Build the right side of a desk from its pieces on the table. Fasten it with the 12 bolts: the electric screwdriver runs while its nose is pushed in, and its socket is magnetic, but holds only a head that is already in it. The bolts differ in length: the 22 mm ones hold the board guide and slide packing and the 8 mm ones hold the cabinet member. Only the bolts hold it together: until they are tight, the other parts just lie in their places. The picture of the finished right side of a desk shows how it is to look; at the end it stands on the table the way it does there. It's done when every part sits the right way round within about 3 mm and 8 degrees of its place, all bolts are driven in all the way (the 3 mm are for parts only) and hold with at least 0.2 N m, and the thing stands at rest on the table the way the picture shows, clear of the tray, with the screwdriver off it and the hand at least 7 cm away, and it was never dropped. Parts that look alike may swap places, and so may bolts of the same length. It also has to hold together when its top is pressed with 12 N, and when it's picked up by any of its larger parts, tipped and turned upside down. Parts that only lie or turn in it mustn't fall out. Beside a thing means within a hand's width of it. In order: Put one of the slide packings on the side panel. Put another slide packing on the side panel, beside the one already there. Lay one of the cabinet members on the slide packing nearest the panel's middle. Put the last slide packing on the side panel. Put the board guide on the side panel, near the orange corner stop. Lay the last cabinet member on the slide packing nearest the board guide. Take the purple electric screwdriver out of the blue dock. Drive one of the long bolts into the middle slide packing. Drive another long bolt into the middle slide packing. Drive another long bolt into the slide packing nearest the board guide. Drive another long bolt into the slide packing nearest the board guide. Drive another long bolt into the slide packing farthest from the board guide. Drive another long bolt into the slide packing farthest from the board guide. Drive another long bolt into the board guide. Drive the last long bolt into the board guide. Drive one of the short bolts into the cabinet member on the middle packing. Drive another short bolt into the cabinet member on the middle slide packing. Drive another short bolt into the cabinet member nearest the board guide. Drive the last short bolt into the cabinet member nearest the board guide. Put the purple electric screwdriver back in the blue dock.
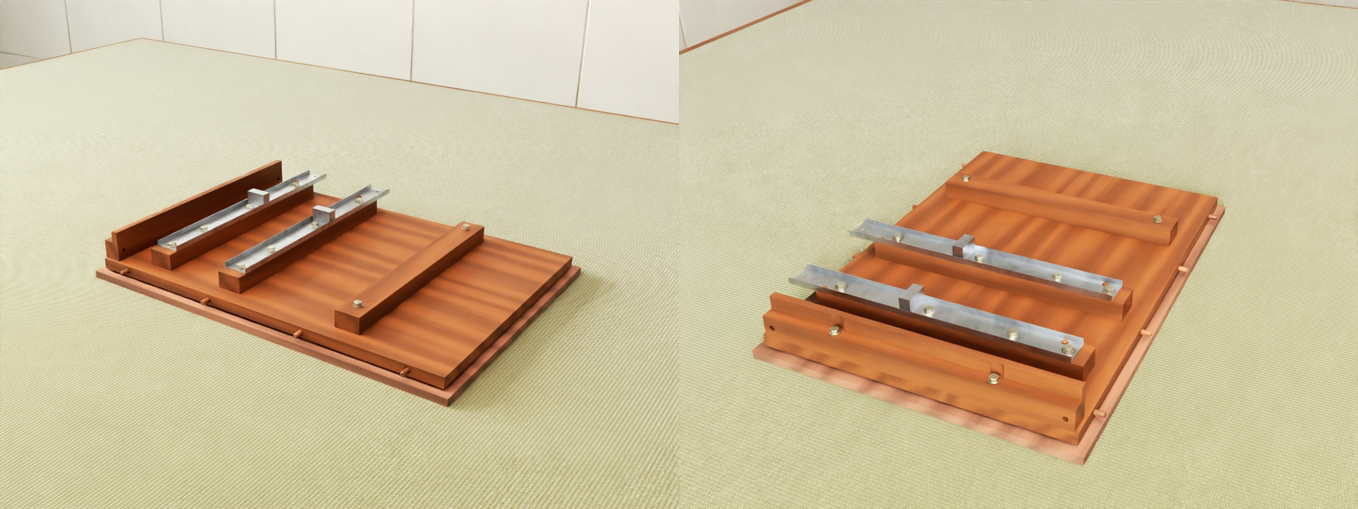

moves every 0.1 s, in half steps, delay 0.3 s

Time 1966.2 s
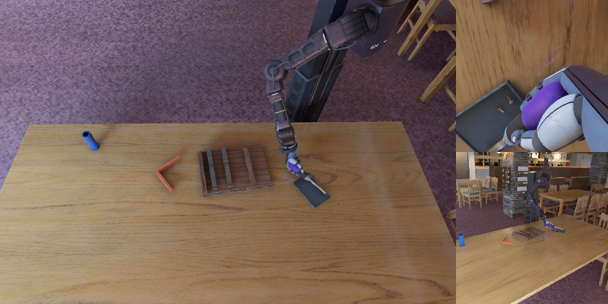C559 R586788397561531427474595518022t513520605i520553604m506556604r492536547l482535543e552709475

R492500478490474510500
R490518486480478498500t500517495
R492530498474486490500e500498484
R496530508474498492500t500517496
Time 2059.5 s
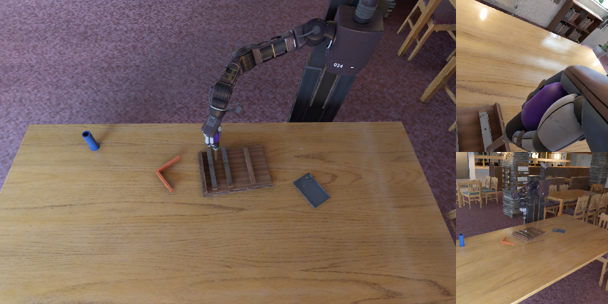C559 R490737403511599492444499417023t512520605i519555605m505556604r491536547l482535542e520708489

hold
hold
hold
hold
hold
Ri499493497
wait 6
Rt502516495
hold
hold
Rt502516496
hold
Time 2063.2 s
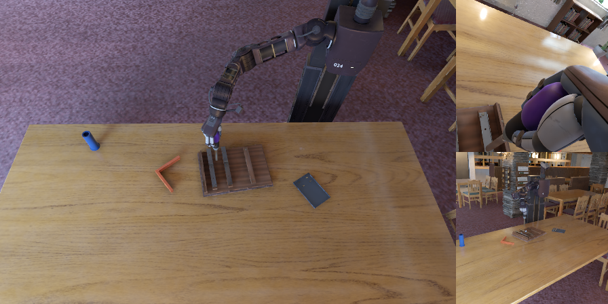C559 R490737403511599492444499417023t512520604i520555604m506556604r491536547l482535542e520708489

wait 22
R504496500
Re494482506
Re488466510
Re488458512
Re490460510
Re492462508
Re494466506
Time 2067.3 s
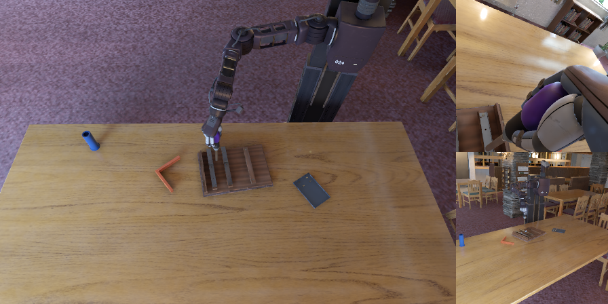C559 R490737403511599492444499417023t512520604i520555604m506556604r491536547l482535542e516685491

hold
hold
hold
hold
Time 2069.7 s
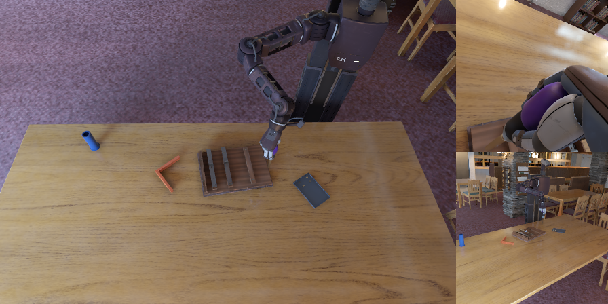C559 R551743393514599501443509419023t513520604i520555604m506556604r491536547l482535542e524685470

R604510486490500502500e551476433
R594520489490500502500e555472437
R572532493492500500500e547490449
R552542495494500500500
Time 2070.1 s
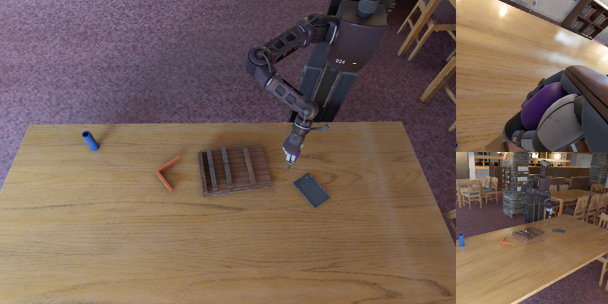C559 R572745389512599496442504418023t513520604i520555604m506556604r491536547l482535542e533684456

R528546498
R512534500
R504522502
hold
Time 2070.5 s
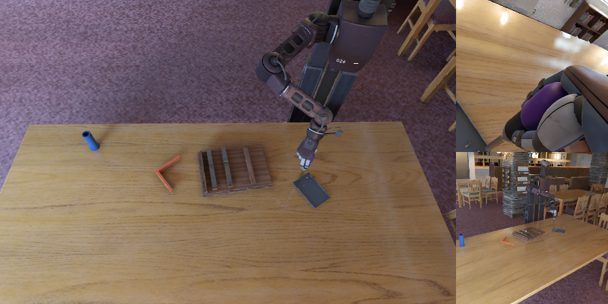C559 R583753387512599492442500418023t513520604i520555604m506556604r491536547l482535542e541685449

R502500502
hold
hold
hold
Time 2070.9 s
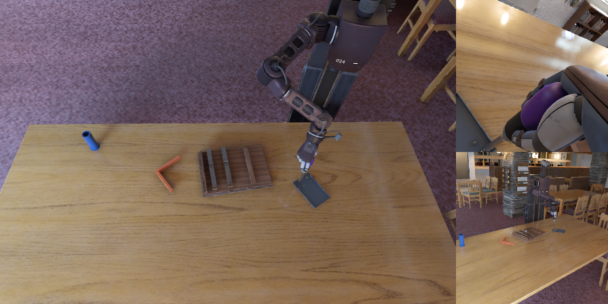C559 R583756387512599492442500418023t513520604i520555604m506556604r491536547l482535542e542687448

Re504490496
R504496502e510474490
Re514462486
Re518458486
R502496502
hold
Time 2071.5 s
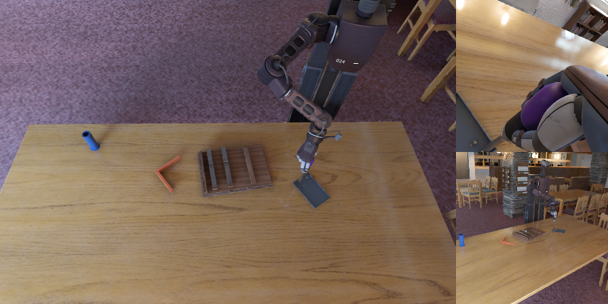C559 R583756387512599492442500418023t513520604i520555604m506556604r491536547l482535542e543684447

hold
hold
hold
hold
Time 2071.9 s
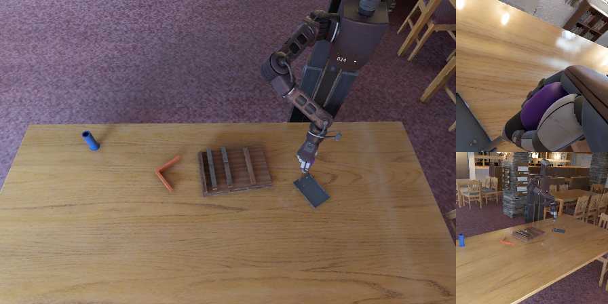C559 R583756387512599492442500418023t513520604i520555604m506556604r491536547l482535542e544680446

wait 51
R502498502
R504502502
R506504504t501516495
R508506504
R510506504
R508506504t501516496
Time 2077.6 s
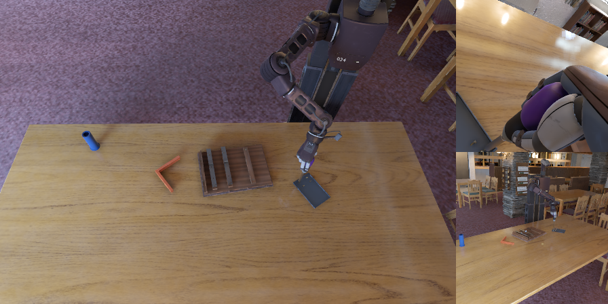C559 R583757387512599492442500418023t513520604i520555604m506556604r491536547l482535542e544681446

R506506504
R504506502
R504504502
R502502502
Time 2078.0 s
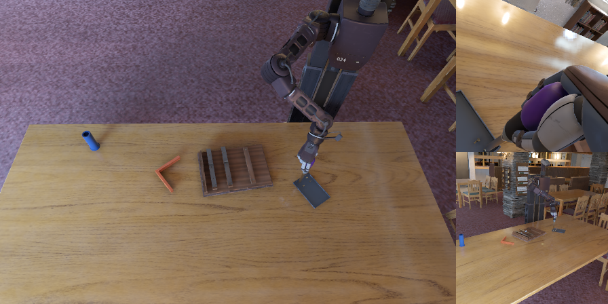C559 R585758388512599492442500418023t512520604i520555604m506556604r491536547l482535542e545682445

hold
R502500502
R502502502
hold
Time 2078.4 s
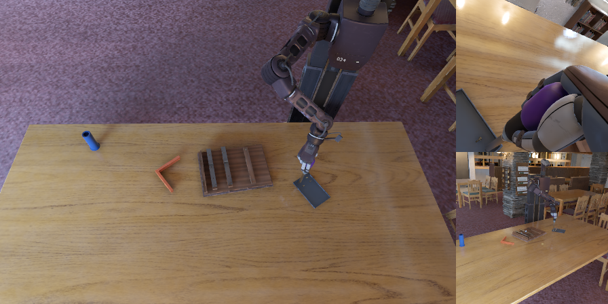C559 R585760388512599492442500418023t512520604i520555604m506556604r491536547l482535542e545683445

R502500502
R502500502
R502502502
hold
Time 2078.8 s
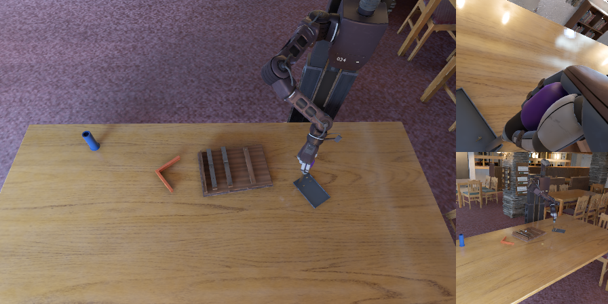C559 R585760388512599492442500418023t512520604i520555604m506556604r491536547l482535542e545684445

hold
hold
hold
hold
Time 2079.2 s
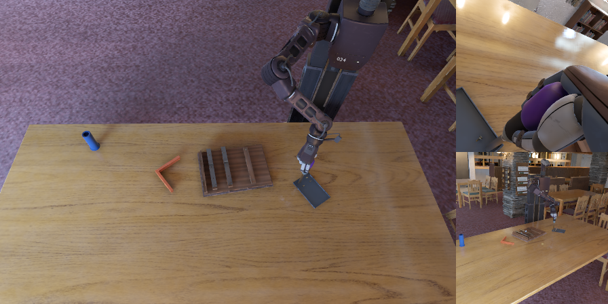C559 R585761388512599492442500418023t512520604i520555604m506556604r491536547l482535542e545684445

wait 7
Ri499494498
hold
hold
hold
Rt502516495
hold
Rt502516496
R494498500
R488498498
R492498496498492502500
R500498490498482502500
R506498484500474500500
R512498480500470500500
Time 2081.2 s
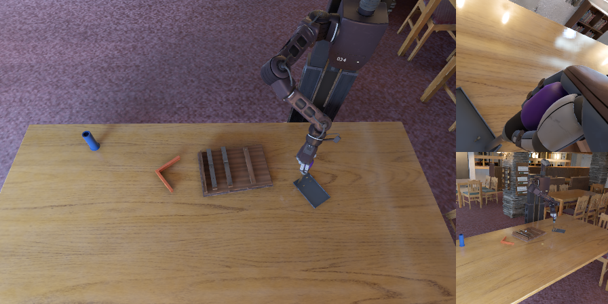C559 R583761387512599492442500418023t513520604i520555604m506556604r491536547l482535542e544684446

R516498480500470500500
R516496480498470500500
R516496482498470500500e504490496
R516498482498468500500
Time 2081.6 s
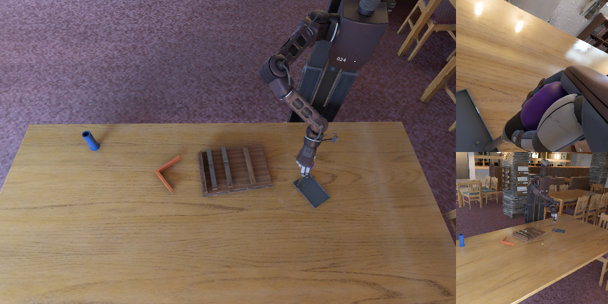C559 R584761384513599494458500409023t513520604i519555604m506556604r491536547l482535542e544683446

R516498480500468500500
R514496480500468500500t501516496
R514496480500470500500
R516498480500470500500e506504496
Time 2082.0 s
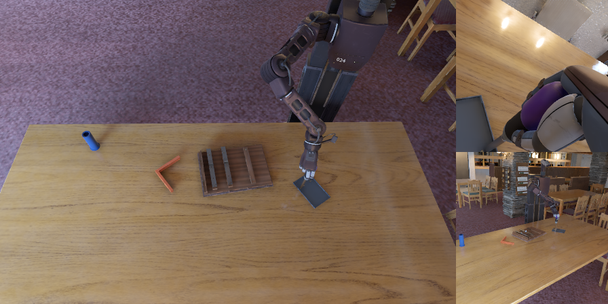C559 R587761380514599497480499402023t513520604i519555604m506556604r491536547l482535542e545682445

R516498480500470500500
R516498482500468500500
R514498480500468500500i499494499e514500490
R514498478500470500500
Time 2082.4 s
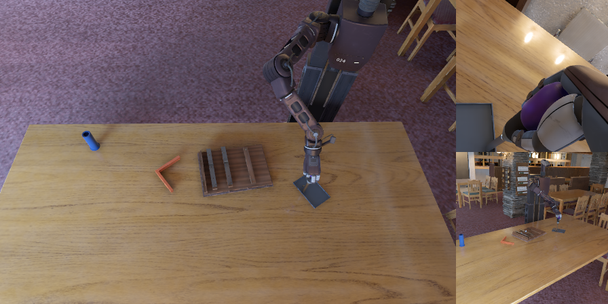C559 R590761376514599500498500400023t513520604i519555604m506556604r491536547l482535542e547682444

R514498482498470500500e516508490
R514498480498468500500t500516495e514516492
R514498480498468500500i499493498
R514498480498468500500
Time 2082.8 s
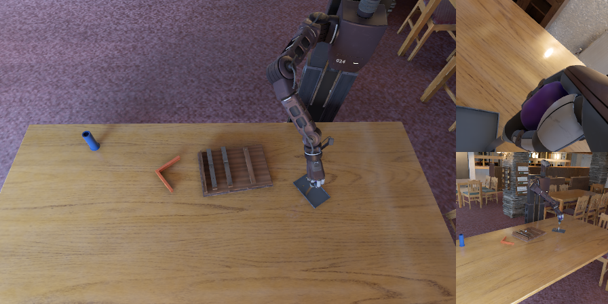C559 R592761372514599503519500402023t513520604i519555605m506556604r491536547l482535542e551681441

R514498478500468500500t501516496
R514498478500468500500
R516498480500468500500t502516496
R514498482498470500500
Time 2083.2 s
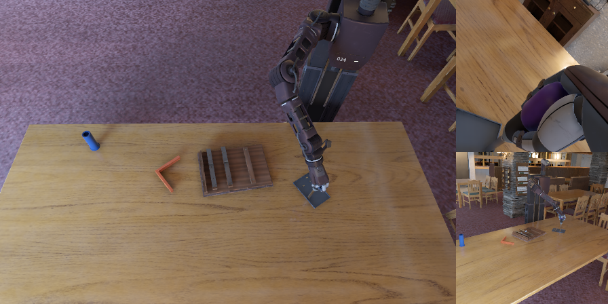C559 R594761368513599505539500408023t512520604i519555605m506556604r491536547l482535542e553688441

R514498482498472500500
R510500480498476500500
R506500478
R504498480
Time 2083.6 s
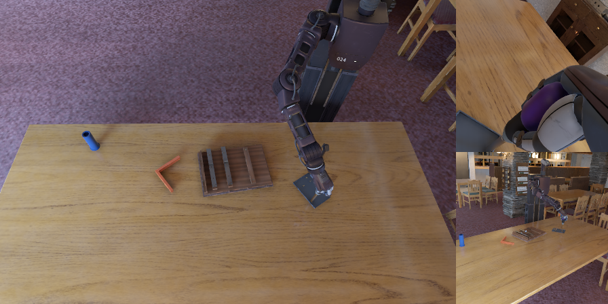C559 R597761364512599508557500418023t512520604i519555605m506556604r491536547l482535542e559697439

R502498488
hold
hold
hold
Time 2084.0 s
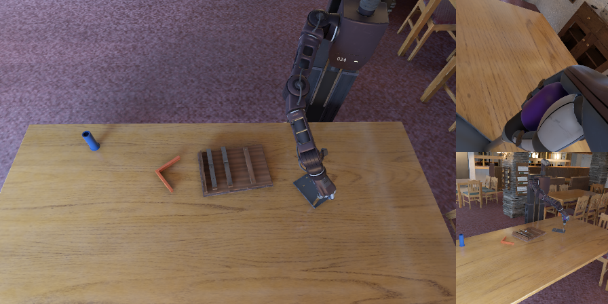C559 R598761360511599509564500423023t512520604i519555605m506556604r491536547l482535542e568699436

hold
hold
hold
hold
hold
